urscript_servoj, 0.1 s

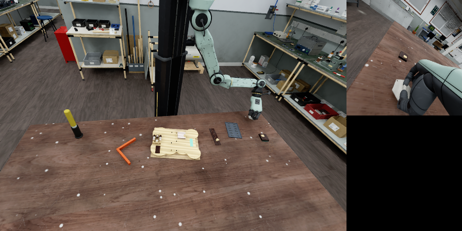R joints -45 23 69 -37 -98 97, 548 288 785, 0 0 -100, 57 -82 0, 5, tips 22 38 128, 25 70 131, 8 54 76, -14 52 68. Torso joints 686. Base. Camera 687 -853 1592, -47 56 -68, 71 70 9
servoj([-0.7811, 0.4025, 1.2027, -0.6384, -1.7025, 1.6901])
rq_move(244)
set_thumb([0.022, 0.038, 0.128])
set_index([0.025, 0.070, 0.131])
set_middle([0.008, 0.054, 0.076])
set_ring([-0.014, 0.052, 0.068])
set_torso([0.686])
set_base([0.000, 0.000, 0.0000])

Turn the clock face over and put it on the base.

servoj([-0.7602, 0.3636, 1.3388, -0.6489, -1.7696, 1.6134])
rq_move(254)
set_thumb([0.022, 0.042, 0.126])
set_index([0.025, 0.066, 0.129])
set_base([0.000, 0.000, 0.0001])
